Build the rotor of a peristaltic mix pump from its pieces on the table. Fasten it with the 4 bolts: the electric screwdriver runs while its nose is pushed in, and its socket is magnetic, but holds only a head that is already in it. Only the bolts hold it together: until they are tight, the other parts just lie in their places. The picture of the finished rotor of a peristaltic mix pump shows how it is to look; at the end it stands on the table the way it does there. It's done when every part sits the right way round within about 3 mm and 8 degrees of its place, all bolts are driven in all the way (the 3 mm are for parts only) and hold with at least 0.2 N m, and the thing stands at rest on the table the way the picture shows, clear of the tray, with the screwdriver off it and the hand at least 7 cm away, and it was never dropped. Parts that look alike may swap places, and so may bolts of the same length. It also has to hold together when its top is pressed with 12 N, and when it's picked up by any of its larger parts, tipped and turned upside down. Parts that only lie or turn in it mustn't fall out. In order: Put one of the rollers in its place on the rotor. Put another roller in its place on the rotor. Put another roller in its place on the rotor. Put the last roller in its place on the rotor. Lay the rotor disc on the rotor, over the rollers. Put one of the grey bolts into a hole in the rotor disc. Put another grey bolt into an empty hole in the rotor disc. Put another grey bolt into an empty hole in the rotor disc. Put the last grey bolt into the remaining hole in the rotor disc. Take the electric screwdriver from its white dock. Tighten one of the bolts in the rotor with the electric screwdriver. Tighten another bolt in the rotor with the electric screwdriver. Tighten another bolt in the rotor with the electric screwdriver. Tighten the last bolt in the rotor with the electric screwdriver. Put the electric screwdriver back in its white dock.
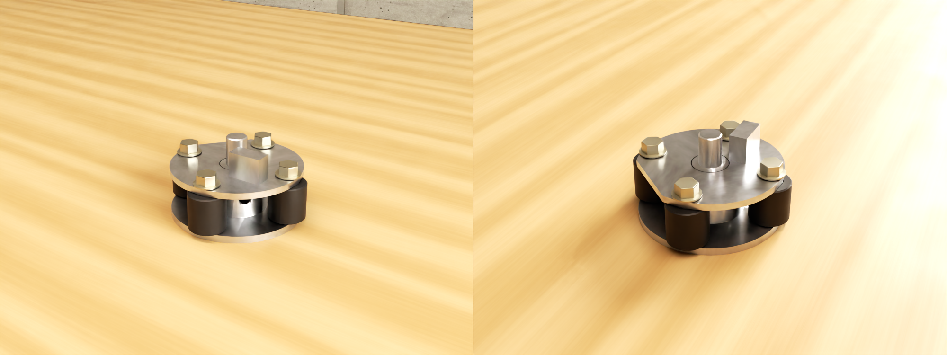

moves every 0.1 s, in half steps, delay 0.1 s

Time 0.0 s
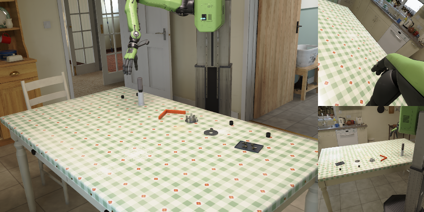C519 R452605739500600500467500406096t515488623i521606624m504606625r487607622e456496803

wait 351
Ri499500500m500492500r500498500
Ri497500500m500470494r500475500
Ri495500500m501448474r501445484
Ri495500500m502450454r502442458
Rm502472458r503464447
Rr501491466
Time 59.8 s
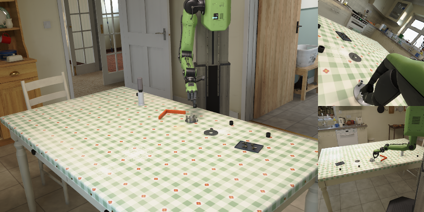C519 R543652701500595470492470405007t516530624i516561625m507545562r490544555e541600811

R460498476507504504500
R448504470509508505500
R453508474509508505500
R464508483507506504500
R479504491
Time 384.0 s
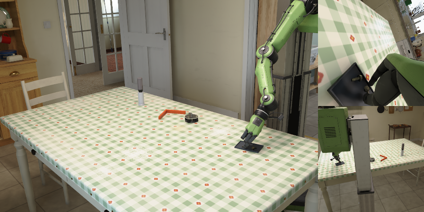C519 R591667591460589521454501411010t515529624i515564625m506544574r490541566e632577659

hold
hold
hold
Ri500501500
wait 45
R502502504499498499500
R503502506
R503500508500498500500
R506500508
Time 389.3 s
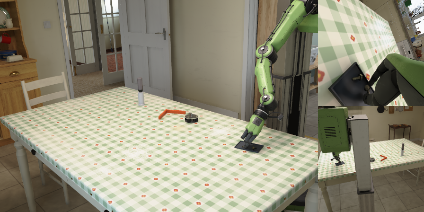C519 R592667592461590520455501411010t515529624i515564625m506543574r490541566e631576661

R507498507
R506496506
hold
R501498499
R498502493
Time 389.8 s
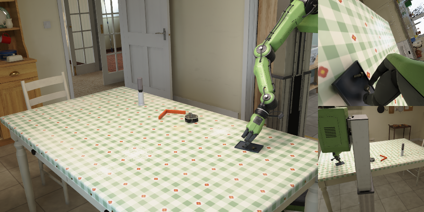C519 R593666593460590520455501410010t515529624i515564625m506543574r490541566e629576662

R497504489
R500504492
hold
R500500500
hold
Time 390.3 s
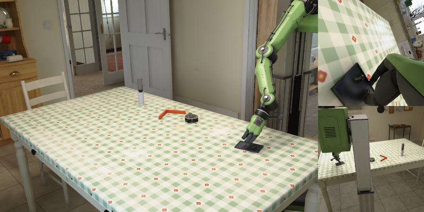C519 R592667592461590520455501410010t515529624i515564625m506543574r490541566e631577660

hold
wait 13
R500502503499498499500
R499504504499496499500
R497502506
R497498500500498500500
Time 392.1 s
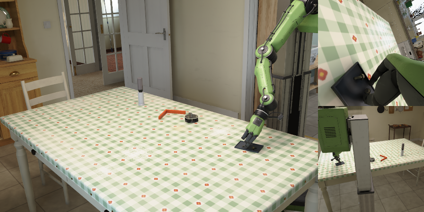C519 R592668592461590519457501410010t515529624i515564625m506543574r490541566e631576661

R500496494501498501500
R498496493
hold
R501498499
R501500501
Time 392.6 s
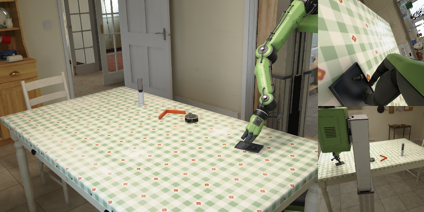C519 R592667591460590519458501409009t515529624i515563625m506543574r490541566e631576660

R503502503499500499500
R504504504
R503504503
hold
R501502501500500500500
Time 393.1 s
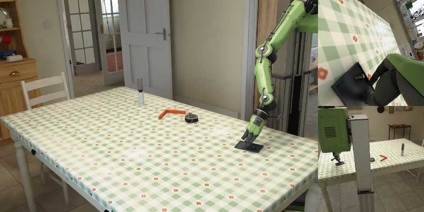C519 R592668592461590519458501409010t515529624i515564625m506543574r490541566e631576661

hold
R500500500
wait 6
R500498500i499501501
hold
hold
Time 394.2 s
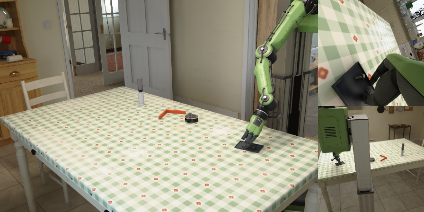C519 R592668592461590519458501409010t515529624i515564625m506543574r490541566e631576661

Ri499501500
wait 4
R500498500i499501499
hold
Ri500501500
Ri500500501
hold
hold
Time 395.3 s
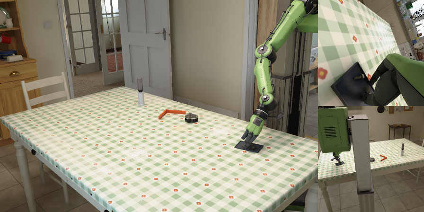C519 R592667592461590519458501409010t515529624i515565626m506543574r490541566e631576661

Ri500500499
hold
hold
hold
R503498500
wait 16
R500504503
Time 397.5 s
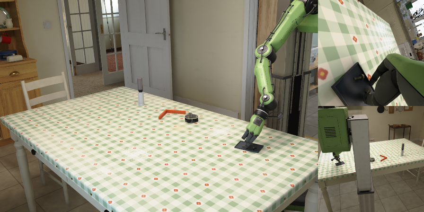C519 R592667592461590519458501409010t515529624i515564625m506543574r490541566e630576661

R499508504499500499500
R500506503
hold
Rt501504499i501497499m500500498r500500499
Rm500500497r500500497
Rm500500497
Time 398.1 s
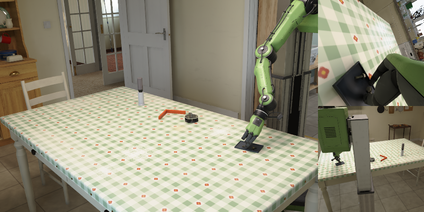C519 R592668592461590518458500409009t515529624i515564625m506544574r490541565e631576661

Rm500500497r500500497
Rm500500497r500500497
Rm500500497
R501500501r499501498
hold
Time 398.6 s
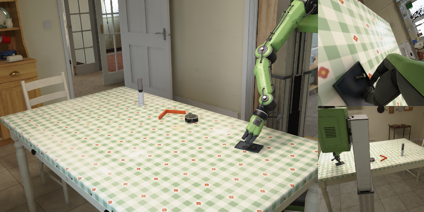C519 R592668592461590518458500409005t515533623i516562624m506544569r490541560e631576661

Rm500500499
hold
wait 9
R500498500
hold
hold
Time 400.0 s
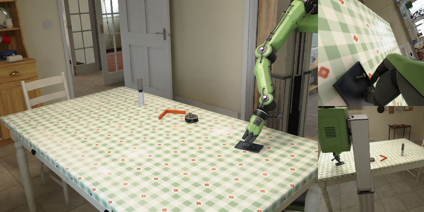C519 R592668592461590518458500409004t515533623i516561624m506544567r489542559e631576662

R501500501
hold
hold
hold
hold
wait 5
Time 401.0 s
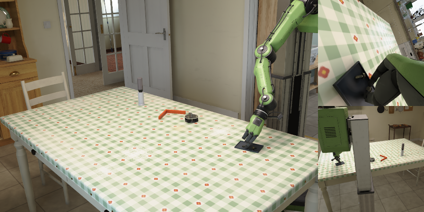C519 R593668593461590518458500409004t515533623i516561624m506544567r489542559e630576662

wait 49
R500498500
R500494500
R501490499500500503500
R503490500502500504500
R501492501
hold
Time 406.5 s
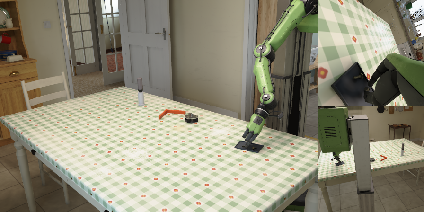C519 R593666593460590519458501409004t515533623i516561624m506544567r489542559e629576662

R500500500500500500500
hold
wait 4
R500504500499500499500
R500508500
R500508500499500499500
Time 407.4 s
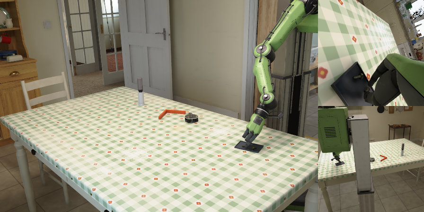C519 R593667593461590519458500409004t515533623i516561624m506544567r489542559e630576662

R500506500499500499500m500500501r500500501
Rt500497501i499503501m500500502r501499503
Rt500494501i499506501m500498504r501499505
Rt500493501i499506501m500498504r500499505
Rm500499503
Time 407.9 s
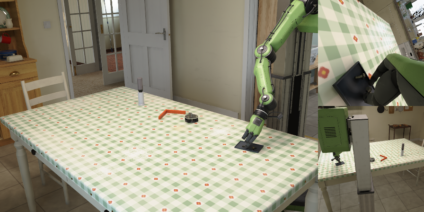C519 R593668593461590518458500409010t515529624i516565625m506542570r490541563e630576662

Rm500500502
Rm500501501r500500501
Ri500502500m500501501
Rm500501501
hold
Ri499502501m500501501
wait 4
R500498500
hold
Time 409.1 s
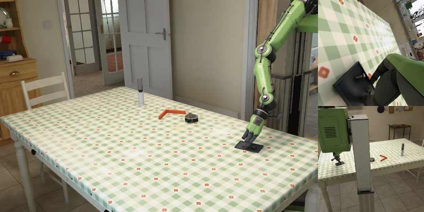C519 R593667593461590518458500409015t515525624i515568626m506543574r490540566e630576662

Ri499502500
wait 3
Ri500501500
hold
hold
R500498500501500501500
hold
Ri501500500
Ri500499500
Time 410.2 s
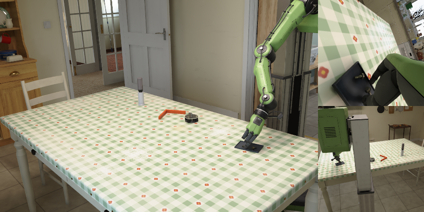C519 R593667593461590519458501409016t515525624i515568625m506544574r490540566e630576662

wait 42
Ri500499500
Rt500504500i500495500
Ri500495500
Rt500504500i501494500
Rt500504500i501496500
Ri500497500
Rt499500500
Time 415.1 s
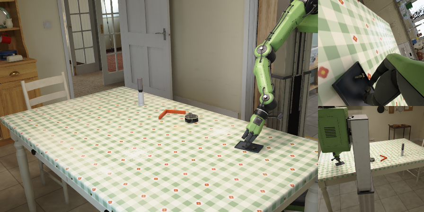C519 R593667593461590519458501409006t515531624i516561626m506544574r490540566e630576662

Rt500503499i500494498m500500498r500500498
Rt500504499m500500497r500500497
Rm500500497r500500497
Ri500499500m500500497r500500497
R499500499i500499500m500500497r500500497
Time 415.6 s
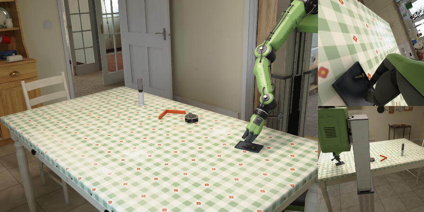C519 R593667593461590519458501409001t515534624i516556624m506544571r490540563e630576662

Ri500498500m500500497r500501498
R501500499r500501498
Rt500502500
hold
R500502500t500501500i500499500r500500501
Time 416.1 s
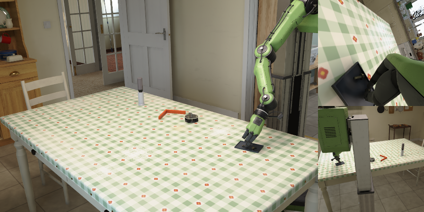C519 R593667592461590519458500409001t515534624i516555625m507544568r490541560e630576662

R499508501499500499500m500500501
R499508501t501500500i500500501m500500502r500500502
R499506501499500499500r500499502
Rt500499500i499505500m500500502r500499505
Ri499507500m500500502
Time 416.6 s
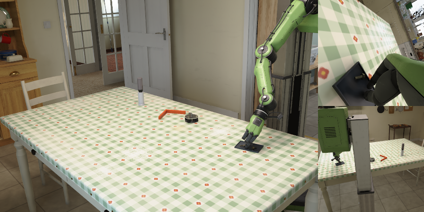C519 R592668592462591518458500409000t515534624i516555625m507544570r490541562e631576661

R499500499m500500502
Rt500499501i499507501m500500502
R499500499m500500502
Ri500502501
Ri500499500m500500502
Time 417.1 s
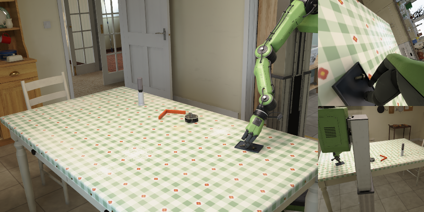C519 R592668592462591518458500409005t515533624i515562625m507544573r490540566e631576661

Rt501502499m500500501
Rt501505498i501495498m500500498r500500498
Rm500500497r500500497
Rm500500497r500500497
R501496501i500499500m500500497r500500497
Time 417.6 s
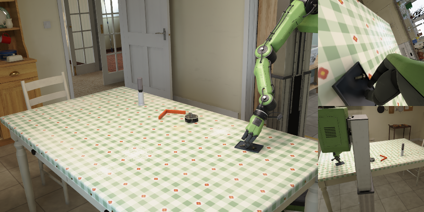C519 R592668592462591518458500409000t516538623i516558624m507544571r490540563e631576661

R501498501m500500497
R500504503m500500497r500501498
R500500500
Rr500501499
hold
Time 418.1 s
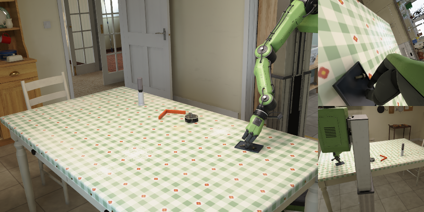C519 R592668592462591518458500409000t516538623i516557624m507544568r490542560e630576662

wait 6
R501500501
R501502501
hold
R500502500
hold
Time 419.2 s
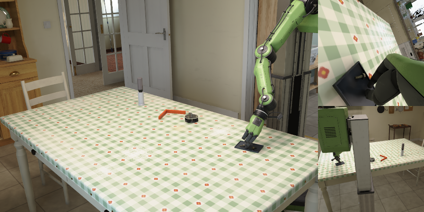C519 R592668592462591518458500409000t516538623i516557624m507544568r490542560e631576661

hold
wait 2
R503496500
R500502500
R500502500
hold
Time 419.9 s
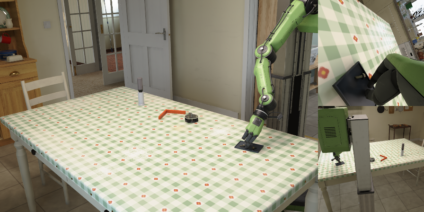C519 R592668592462591518458500409000t516538623i516557624m507544568r490542560e631576661

R500498500
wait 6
Rt500501500
Rt500502500
R501500501
hold
hold
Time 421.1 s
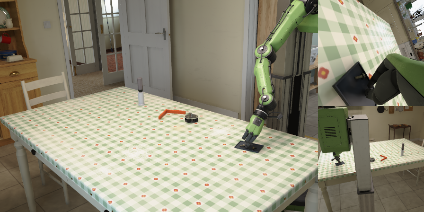C519 R593668592462591518458500409000t516540623i516557624m507544568r490542560e630576662

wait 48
R500498500501500501500
R501494499
R501490499500500503500
R501490501502500504500
R501494501
hold
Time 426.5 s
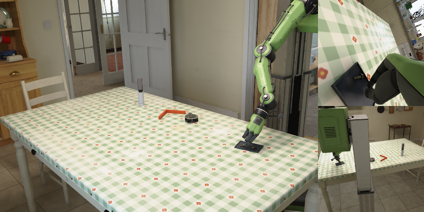C519 R593666592460590519458501409000t516540623i516557624m507544568r490542560e630576662

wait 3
R500498500
hold
R501490499500500503500t500499500
R506476497503500506500t499495501i499503501m499500502r500499502
R513460493506502511500t499491501i499506501m499501503r500499505
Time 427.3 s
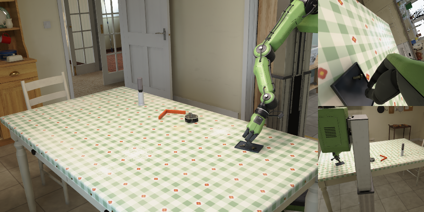C519 R593665592459589519458500409000t516540623i516557624m507544568r490542560e629575662

R525446485507506513500t500491501i499506501m500501504r500499505
R531446482507506513500t500494501m500500502r500499504
R527456487504504510500m500500502
R517474494503504506500
R507490498m500500501
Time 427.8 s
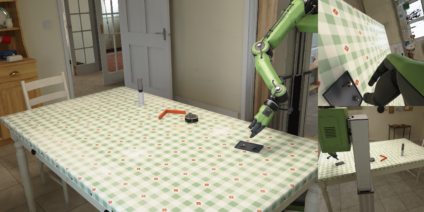C519 R598653589451584525455500411009t515530624i515563625m506545572r490540566e626572662

Ri500501500m500499501
hold
Rm500499501
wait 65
R499502501500498500500
R493508504499492499500
